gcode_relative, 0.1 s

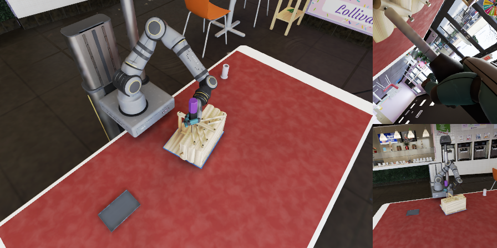R 389 7 258, -34 -93 -13, 94 -33 -9, 0, tips 31 54 86, 16 28 62, 5 28 61. Base. Camera 761 -390 946, -40 46 -79, 74 67 1

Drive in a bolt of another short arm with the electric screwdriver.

G4 P0
